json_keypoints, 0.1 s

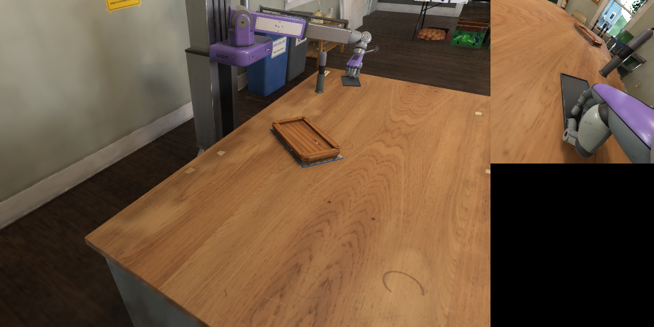R 609 353 0, 10 -1 -99, -9 -100 0, 0, tips 17 37 104, 19 59 104, 6 37 86, -8 31 78, -18 32 70. Base. Camera 1141 -1508 698, -48 66 -58, 82 57 -2
{"arm": {"points": [596.6, 353.5, 119.2, 609.8, 362.8, -0.1, 608.1, 342.8, -0.2], "thumb": [16.9, 36.9, 104.1], "index": [19.1, 58.7, 103.8], "middle": [6.4, 36.6, 86.4], "ring": [-8.3, 31.0, 78.3], "little": [-18.1, 32.0, 70.0]}, "base": [0.0, 0.0, 0.000]}

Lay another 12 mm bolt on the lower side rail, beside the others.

{"arm": {"points": [597.0, 353.9, 117.2, 610.1, 362.9, -2.2, 608.4, 342.7, -2.1], "thumb": [17.9, 42.9, 101.1], "index": [20.1, 53.7, 100.8], "middle": [6.4, 34.6, 82.4], "ring": [-8.3, 30.0, 74.3], "little": [-16.1, 31.0, 66.0]}}
